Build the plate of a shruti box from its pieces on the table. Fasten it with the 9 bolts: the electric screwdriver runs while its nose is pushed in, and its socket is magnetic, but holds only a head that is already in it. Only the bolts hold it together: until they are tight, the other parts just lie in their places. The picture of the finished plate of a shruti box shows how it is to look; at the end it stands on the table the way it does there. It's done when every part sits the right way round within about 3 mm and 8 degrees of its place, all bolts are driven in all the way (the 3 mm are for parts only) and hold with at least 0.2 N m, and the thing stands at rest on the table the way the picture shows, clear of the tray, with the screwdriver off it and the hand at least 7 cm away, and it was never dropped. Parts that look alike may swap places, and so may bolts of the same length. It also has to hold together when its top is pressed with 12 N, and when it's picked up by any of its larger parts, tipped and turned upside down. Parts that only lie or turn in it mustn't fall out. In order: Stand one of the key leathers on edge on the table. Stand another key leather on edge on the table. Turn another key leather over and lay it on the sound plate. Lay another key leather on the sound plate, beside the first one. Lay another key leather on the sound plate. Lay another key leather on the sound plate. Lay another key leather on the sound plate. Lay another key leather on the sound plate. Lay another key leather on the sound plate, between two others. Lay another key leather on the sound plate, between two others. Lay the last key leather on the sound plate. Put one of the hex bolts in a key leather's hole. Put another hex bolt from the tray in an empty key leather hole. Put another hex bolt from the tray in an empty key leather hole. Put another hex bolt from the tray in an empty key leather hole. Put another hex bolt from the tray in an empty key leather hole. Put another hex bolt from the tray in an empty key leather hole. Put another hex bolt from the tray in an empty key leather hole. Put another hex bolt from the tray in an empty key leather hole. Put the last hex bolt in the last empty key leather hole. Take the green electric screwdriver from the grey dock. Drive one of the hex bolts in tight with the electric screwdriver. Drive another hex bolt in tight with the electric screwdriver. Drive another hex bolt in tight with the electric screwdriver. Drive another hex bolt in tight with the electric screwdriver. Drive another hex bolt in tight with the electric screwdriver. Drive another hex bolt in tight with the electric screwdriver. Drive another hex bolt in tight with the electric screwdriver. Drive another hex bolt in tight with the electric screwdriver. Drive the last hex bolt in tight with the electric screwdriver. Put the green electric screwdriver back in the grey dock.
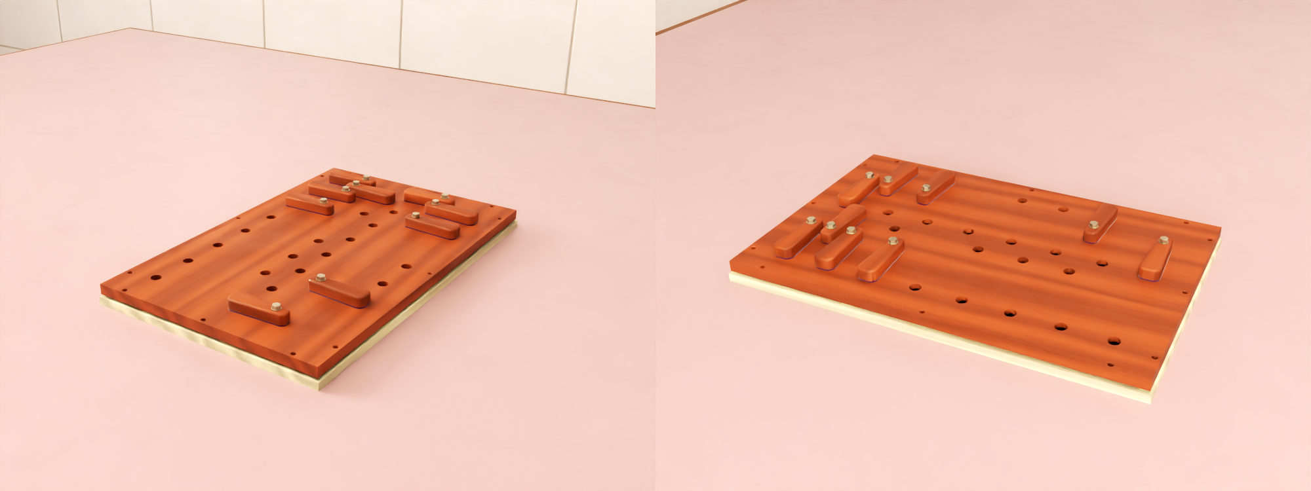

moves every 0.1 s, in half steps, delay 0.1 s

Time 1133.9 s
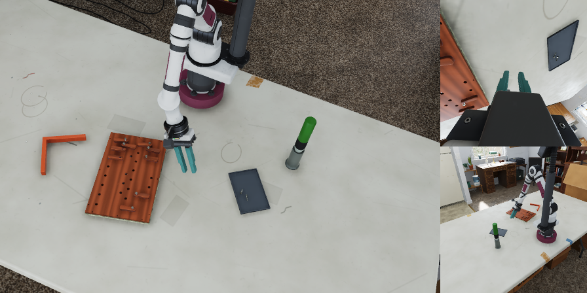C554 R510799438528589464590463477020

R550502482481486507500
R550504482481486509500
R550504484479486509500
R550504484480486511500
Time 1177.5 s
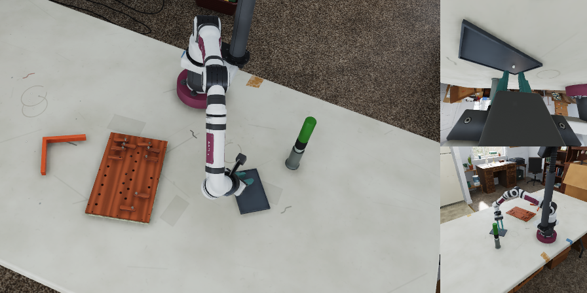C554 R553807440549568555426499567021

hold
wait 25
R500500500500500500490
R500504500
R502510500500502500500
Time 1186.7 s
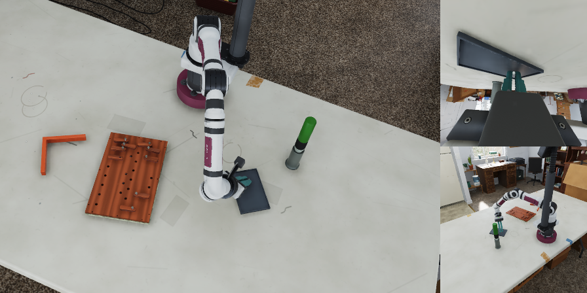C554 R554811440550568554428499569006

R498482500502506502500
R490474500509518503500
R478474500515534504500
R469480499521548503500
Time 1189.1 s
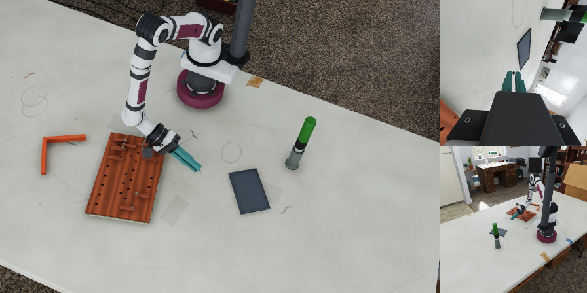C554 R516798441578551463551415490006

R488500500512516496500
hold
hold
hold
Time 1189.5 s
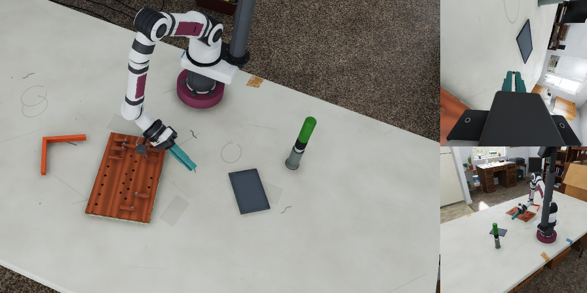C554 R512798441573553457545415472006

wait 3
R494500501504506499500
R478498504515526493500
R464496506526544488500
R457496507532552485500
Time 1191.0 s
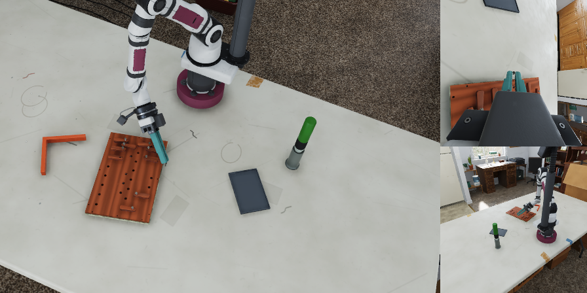C554 R488796444536565434468442425006

R451498510521558480500
R449498512519558479500
R449498512517558479500
R449498512515558479500
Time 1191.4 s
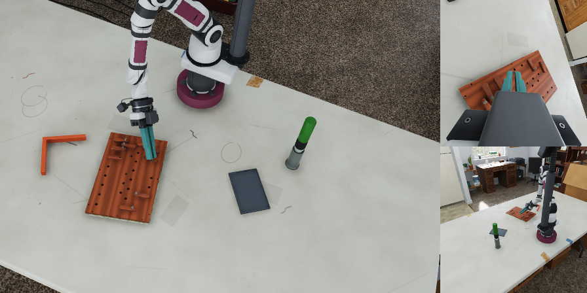C554 R477796446518571432431460439006

R449500512513560480500
R450500514511560478500
R450500514510560476500
R448502515508560476500
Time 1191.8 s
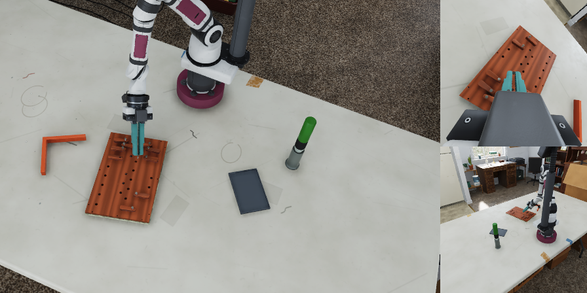C554 R466796449501576435406478473006

R450506514507558479500
R454510514507556479500
R461514512505548481500
R475522508504532487500
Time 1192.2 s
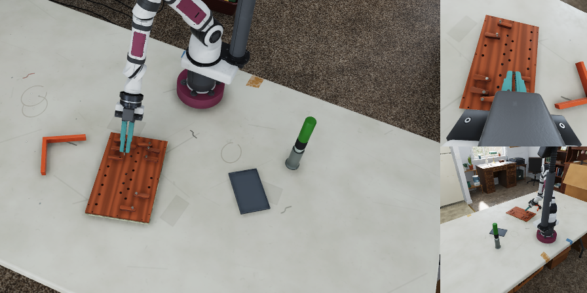C554 R455798453489580441401495513006

R487522504503516493500
hold
R498504502
R500500500500500500500
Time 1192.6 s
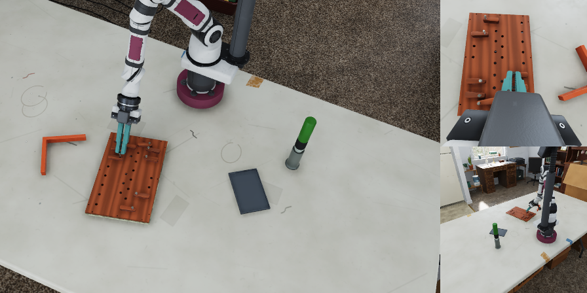C554 R453801454486581443403500524006

hold
R502500500
hold
hold
hold
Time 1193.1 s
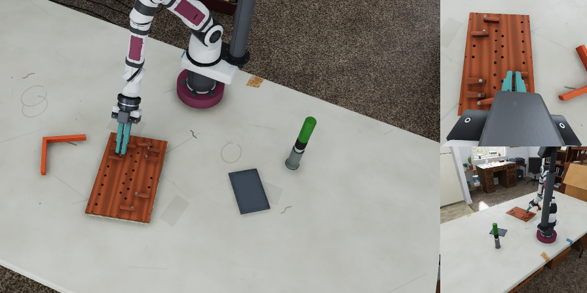C554 R453801454486581443403500524006

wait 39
R498502498
R498506498
R498508498
R500506500
R500504500
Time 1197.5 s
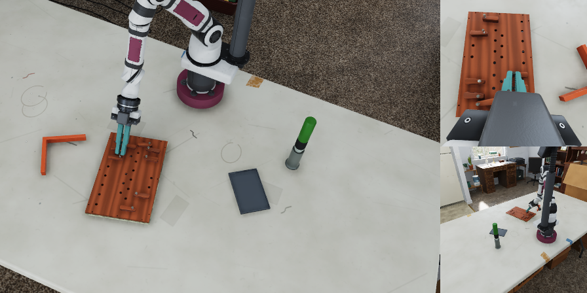C554 R452802453486581443403500524006

hold
R500502500
hold
R500502500
R500502500
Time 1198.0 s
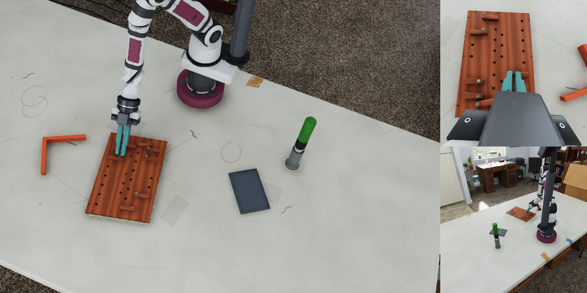C554 R452803454486581443403500524006

R500504500
R500504500
hold
hold
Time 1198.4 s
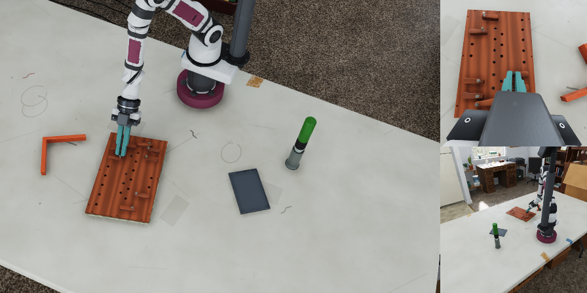C554 R452804454486581443403500524006

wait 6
R500502500
R500506500
R500508500
R502508500
hold
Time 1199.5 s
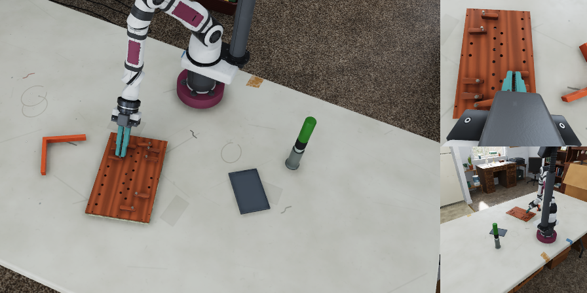C554 R452805453486581443403500524006

R500502500
hold
hold
R500502500500500500514
R500502500500500500504
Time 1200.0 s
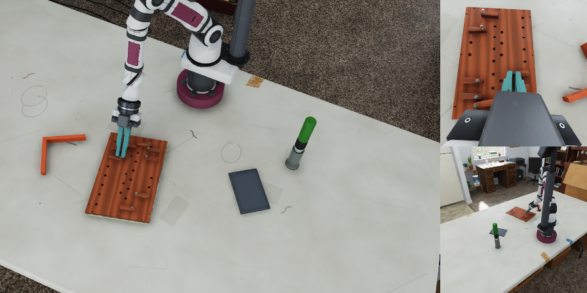C554 R453805453486581443403500524006

hold
hold
hold
hold
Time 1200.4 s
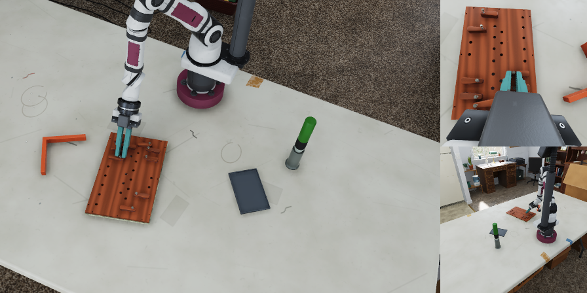C554 R453806453486581443403500524010

hold
hold
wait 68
R500492500
R500478500
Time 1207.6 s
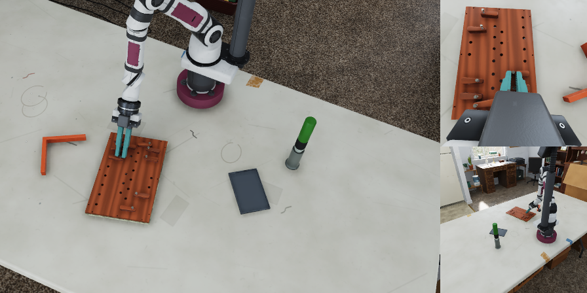C554 R453806453486581443403500524010

R511466492501498504500
R529458481501492508500
R552454469504486510500
R570458460506480509500
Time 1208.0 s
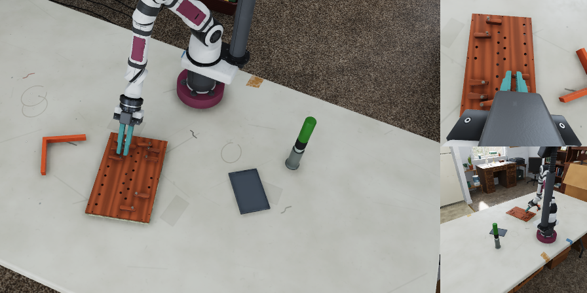C554 R455799452485581444402497521010

R584464456508476509500
R589470459509476507500
R593474462509474507540
R598478466507472507540
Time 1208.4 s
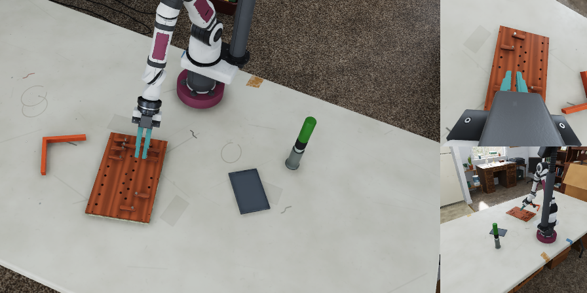C554 R469792444486583446401489509010

R600482469507470507540
R602484477510470509540
R605484483511470508526
R609484486516472510500
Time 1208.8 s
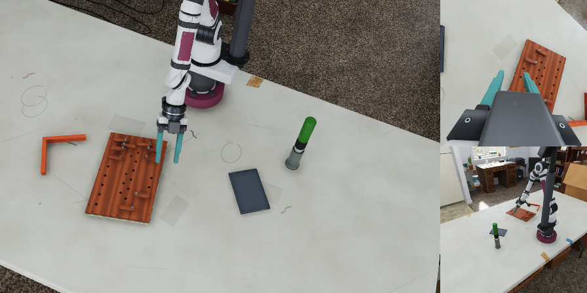C554 R489787437491586449402483489043

R612486494516474510500
R616488503513472508500
R615488512511472506500
R614488516511474504500
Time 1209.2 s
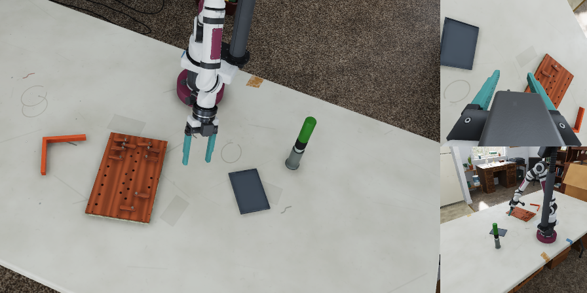C554 R511782435493590457408477469062

R615486522512476502500
R612486526514478498500
R609484533513482496500
R606484539513484496500
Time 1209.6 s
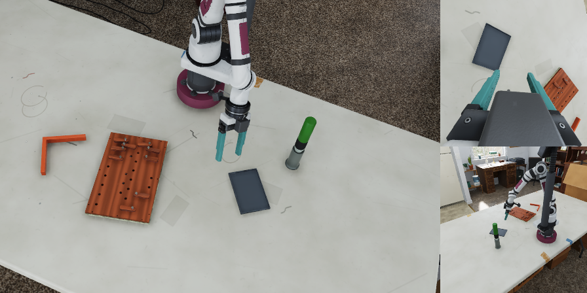C554 R537778439496593464416477450062

R603484546516484497500
R599486551520484497500
R596488557522486496500
R594492564522486496500
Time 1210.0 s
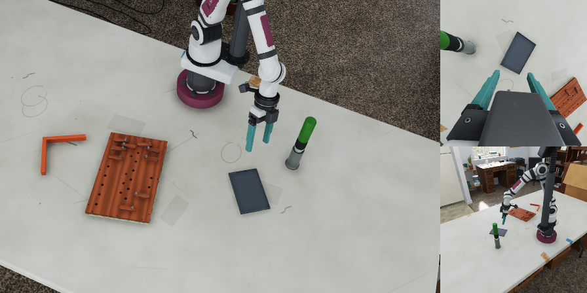C554 R558774449499597474422483439062

R586496567524486496500
R578502568526488498500
R562514559524492500500
R541524540521494503500
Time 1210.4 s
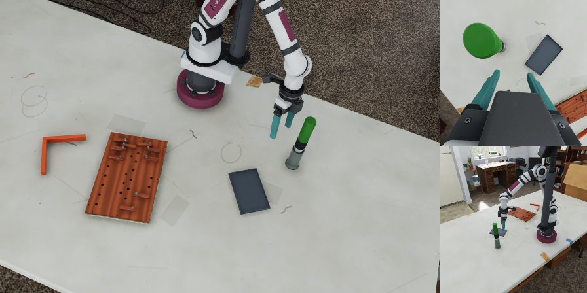C554 R576773463501599490428494431062

R525524516515496504500
R521514494
R518504487
hold
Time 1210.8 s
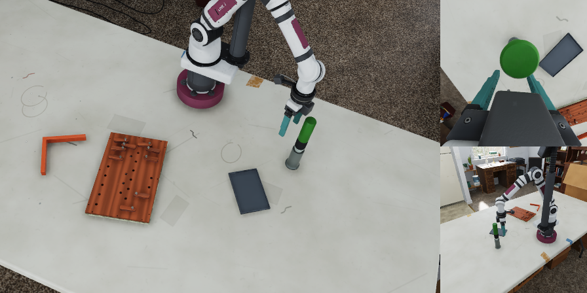C554 R583777467498600500430499428062

hold
hold
hold
hold
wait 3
